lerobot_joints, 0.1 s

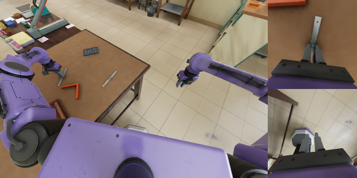R joints 104 56 69 109 -57 -94 -109, 479 -231 111, 0 0 -100, 16 -99 0, 19. L joints 104 59 19 40 -15 -74 -6, 458 696 20, -1 1 -100, -20 98 1, 14. Torso joints 693. Base. Camera 114 12 631, 47 9 -88, 19 -98 0
{"right_j1.pos": 103.7, "right_j2.pos": 55.8, "right_j3.pos": 69.4, "right_j4.pos": 109.3, "right_j5.pos": -57.3, "right_j6.pos": -94.4, "right_j7.pos": -109.2, "right_grip.pos": 20, "left_j1.pos": 103.8, "left_j2.pos": 59.3, "left_j3.pos": 19.2, "left_j4.pos": 39.9, "left_j5.pos": -14.7, "left_j6.pos": -74.2, "left_j7.pos": -5.9, "left_grip.pos": 15, "t1.pos": 693.3, "forward.pos": 0.0, "left.pos": 0.0, "turn_left.pos": 0.0}

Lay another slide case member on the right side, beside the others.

{"right_j1.pos": 103.7, "right_j2.pos": 55.8, "right_j3.pos": 69.4, "right_j4.pos": 109.3, "right_j5.pos": -57.3, "right_j6.pos": -94.4, "right_j7.pos": -109.2, "right_grip.pos": 20, "left_j1.pos": 102.8, "left_j2.pos": 59.2, "left_j3.pos": 19.8, "left_j4.pos": 38.9, "left_j5.pos": -13.6, "left_j6.pos": -74.9, "left_j7.pos": -5.9, "left_grip.pos": 15, "t1.pos": 693.3, "forward.pos": 0.0, "left.pos": 0.0, "turn_left.pos": 0.0}
